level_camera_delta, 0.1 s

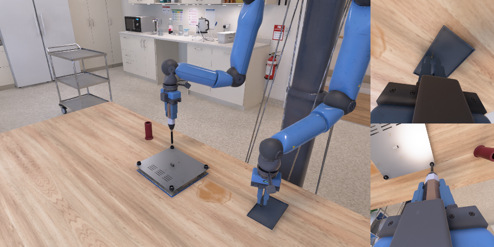R -66 479 1073, 0 100 -1, -63 1 78, 33. L 283 654 702, 2 100 5, 95 0 -32, 11. Base. Camera 694, 0 44 90, 100 0 0

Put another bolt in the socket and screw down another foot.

R501503500500500500490 L498509493500502500500 B500500500
